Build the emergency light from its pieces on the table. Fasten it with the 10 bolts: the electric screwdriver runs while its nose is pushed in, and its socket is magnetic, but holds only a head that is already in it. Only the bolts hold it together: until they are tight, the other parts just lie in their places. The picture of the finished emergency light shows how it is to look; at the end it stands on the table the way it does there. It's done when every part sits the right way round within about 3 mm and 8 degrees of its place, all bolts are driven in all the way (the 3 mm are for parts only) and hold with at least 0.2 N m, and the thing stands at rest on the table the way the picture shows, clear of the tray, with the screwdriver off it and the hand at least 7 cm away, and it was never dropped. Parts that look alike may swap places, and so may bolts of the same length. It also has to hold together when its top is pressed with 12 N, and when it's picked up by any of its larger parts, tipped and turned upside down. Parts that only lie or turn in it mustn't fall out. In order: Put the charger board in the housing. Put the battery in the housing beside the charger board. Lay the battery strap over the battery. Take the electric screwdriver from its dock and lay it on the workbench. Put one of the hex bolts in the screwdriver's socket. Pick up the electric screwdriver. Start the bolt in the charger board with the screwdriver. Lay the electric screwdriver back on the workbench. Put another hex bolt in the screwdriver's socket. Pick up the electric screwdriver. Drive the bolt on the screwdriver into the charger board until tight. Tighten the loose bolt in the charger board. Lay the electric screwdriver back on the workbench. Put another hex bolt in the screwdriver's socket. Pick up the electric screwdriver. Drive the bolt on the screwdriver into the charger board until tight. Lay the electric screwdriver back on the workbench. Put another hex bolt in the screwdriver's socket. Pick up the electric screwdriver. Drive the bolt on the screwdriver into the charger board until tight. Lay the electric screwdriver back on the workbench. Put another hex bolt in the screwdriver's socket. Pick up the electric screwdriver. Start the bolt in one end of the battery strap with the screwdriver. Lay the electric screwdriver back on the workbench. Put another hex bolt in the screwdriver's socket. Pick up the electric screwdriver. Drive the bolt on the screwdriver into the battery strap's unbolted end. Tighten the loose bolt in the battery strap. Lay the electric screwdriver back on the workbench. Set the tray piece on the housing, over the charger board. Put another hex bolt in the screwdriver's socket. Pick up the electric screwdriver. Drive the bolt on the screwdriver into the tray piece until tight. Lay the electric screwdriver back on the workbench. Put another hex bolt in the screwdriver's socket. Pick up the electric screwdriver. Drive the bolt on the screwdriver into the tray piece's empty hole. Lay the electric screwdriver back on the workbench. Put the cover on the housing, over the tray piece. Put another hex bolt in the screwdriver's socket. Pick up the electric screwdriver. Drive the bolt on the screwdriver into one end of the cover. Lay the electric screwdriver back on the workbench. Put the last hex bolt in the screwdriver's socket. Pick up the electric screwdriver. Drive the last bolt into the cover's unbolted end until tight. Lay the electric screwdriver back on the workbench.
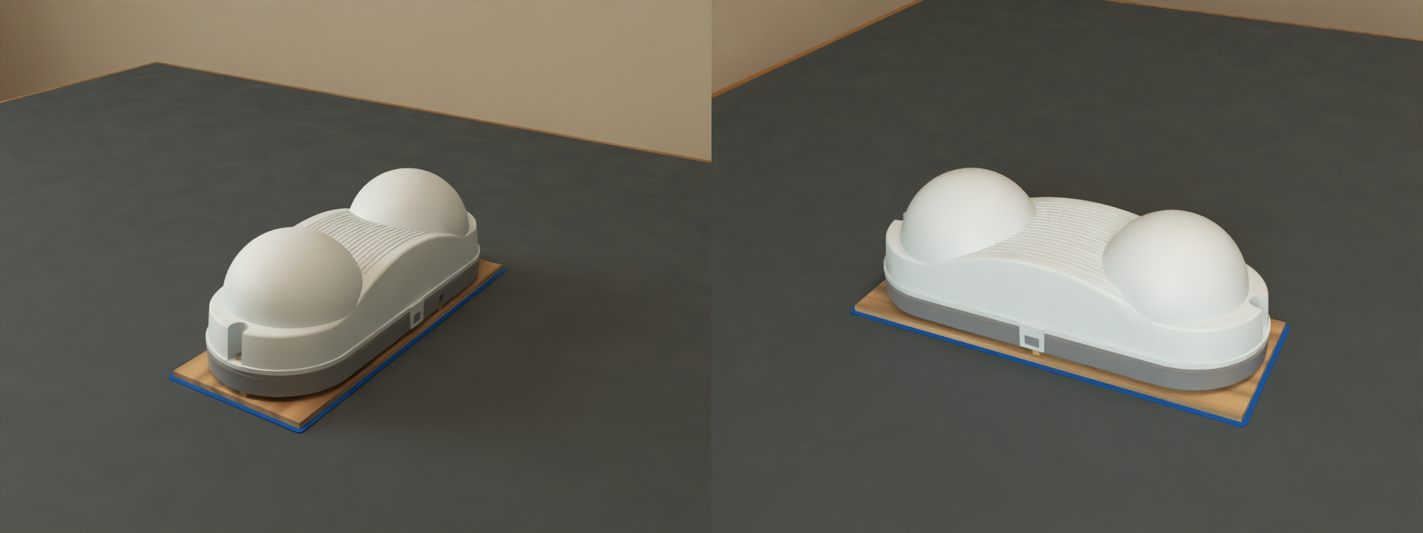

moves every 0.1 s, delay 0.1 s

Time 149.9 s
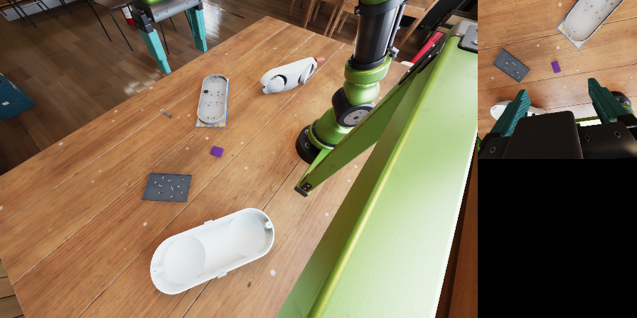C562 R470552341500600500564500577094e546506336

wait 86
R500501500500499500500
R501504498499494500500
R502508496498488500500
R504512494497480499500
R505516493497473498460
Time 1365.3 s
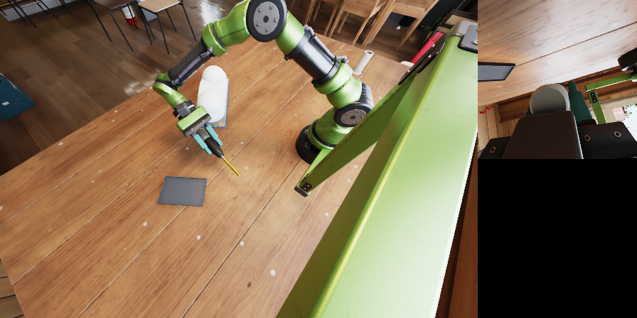C562 R481613318560557444572492569034e512537350

R504522493492495498500
R502522497496497499500
R501520498498499500500
R500517499
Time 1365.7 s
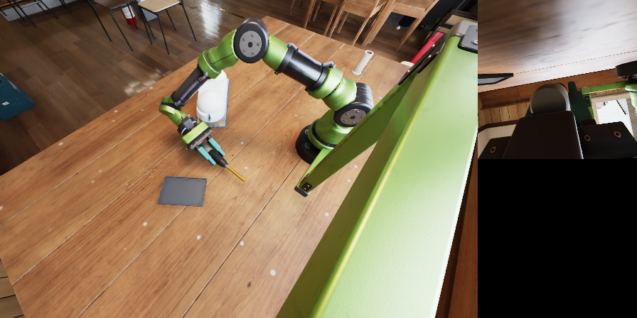C562 R483623314567548443565500576034e506548351

R500513500
R500509501500500500500
R500505501
R500503500
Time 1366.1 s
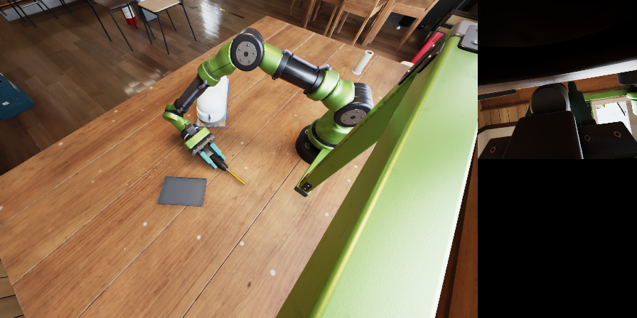C562 R483629314567547442565500576034e505553352

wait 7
R500504500500499500514
hold
hold
hold
hold
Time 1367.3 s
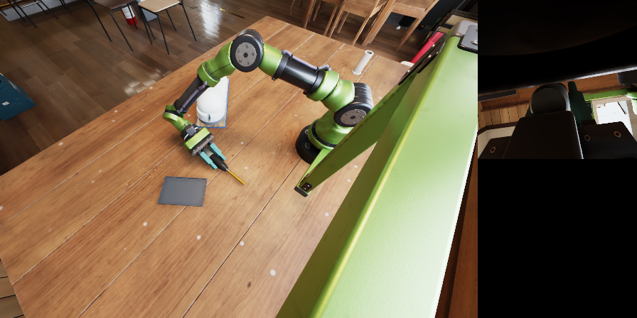C562 R483629314567547442566500576034e505553351

R499503498499500501500
hold
hold
hold
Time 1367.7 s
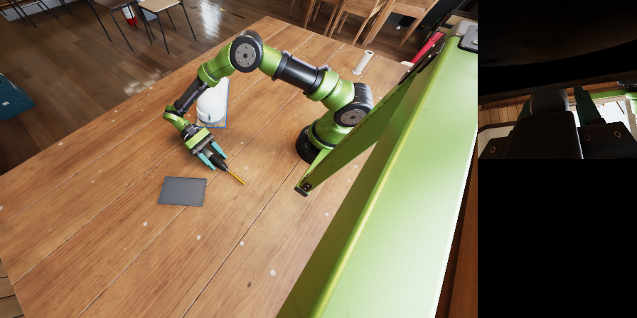C562 R483629315567546442565500576049e505554352

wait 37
R500502499
R498501502
R494499505
R489495509
R487491511500500501540
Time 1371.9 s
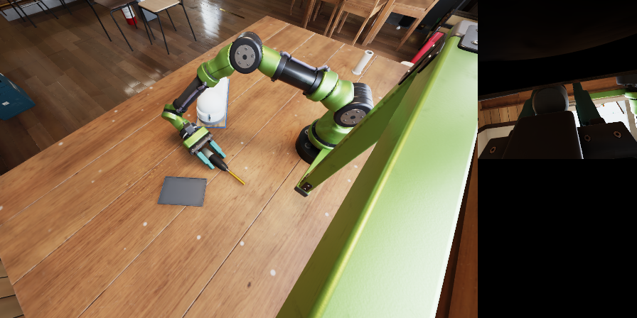C562 R481629316567547442565500576048e504554352

R486488511500500500540
R487485509500500500540
R492481506500500500540
R497475503500500500540
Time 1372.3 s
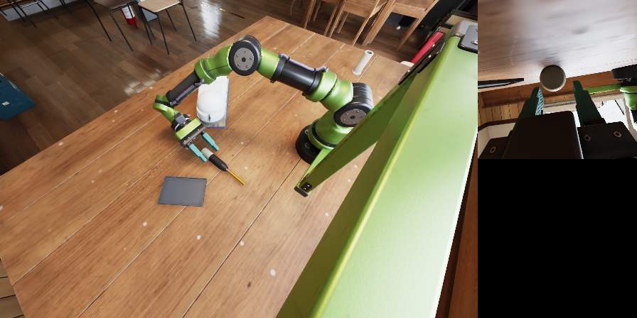C562 R475623320567547442565501576056e504556353

R501467499500500500530
R505461497
R506459496
R505461496
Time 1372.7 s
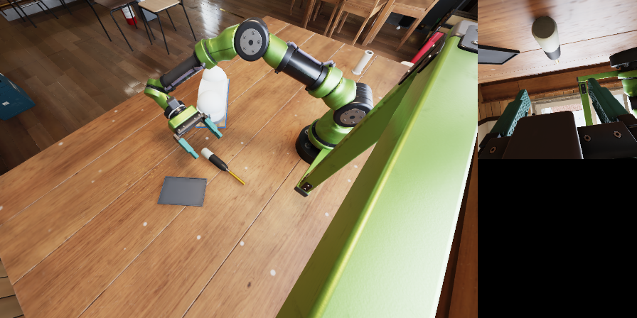C562 R476607320567547442565501576094e507548353

R505467495
R504474495
R503483497
R502490499
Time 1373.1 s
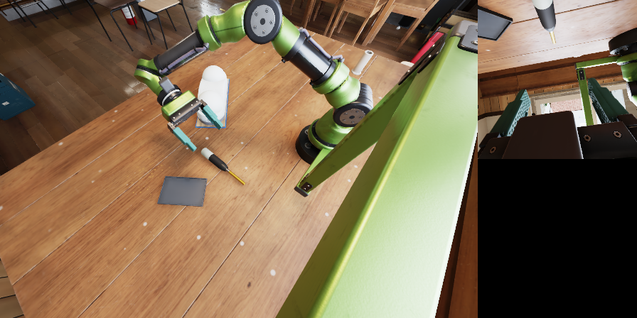C562 R478594318567547442565501576094e512539353

hold
R500499500
hold
hold
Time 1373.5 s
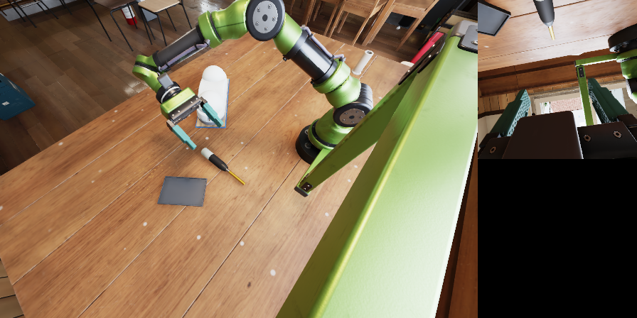C562 R478592318567547442565501576094e513537353

hold
hold
hold
hold
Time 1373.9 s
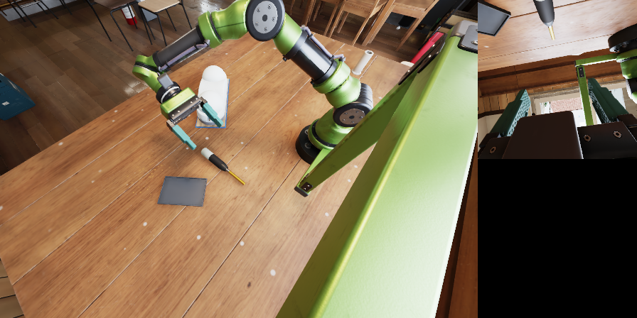C562 R478592318567547442565501576094e513537353

hold
hold
hold
hold
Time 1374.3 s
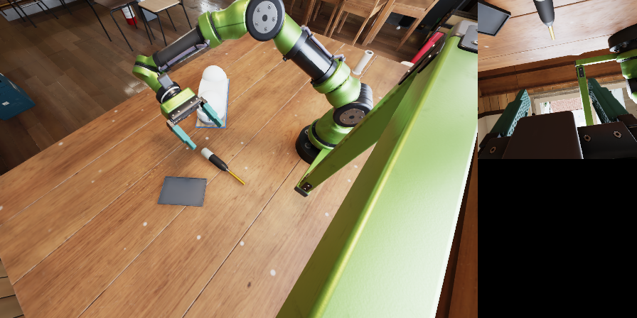C562 R478592318567547442565501576094e513537353

done
